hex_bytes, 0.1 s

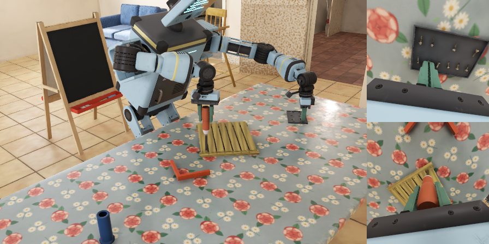R 69 637 1376, 0 100 1, -96 0 26, 34. L 584 794 1680, 2 100 -1, 23 0 97, 2. Base. Camera 810, -2 43 90, 100 4 0

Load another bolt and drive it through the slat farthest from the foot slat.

800800800800800800FFF81D7E97AB7FB81E800F35800800800
